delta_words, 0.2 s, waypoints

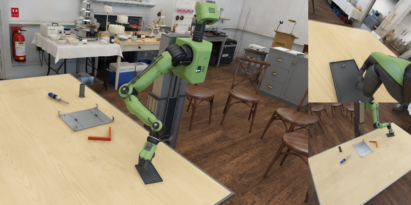R 90 871 1128, -1 100 -5, -44 -5 -90, 0, tips 18 39 106, 19 51 108, 7 45 64, -11 42 57. Base. Camera 1657, 6 40 91, 99 -15 0

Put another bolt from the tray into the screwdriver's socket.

R up 44t501503498i501496498m500500501r500500500 B500500500
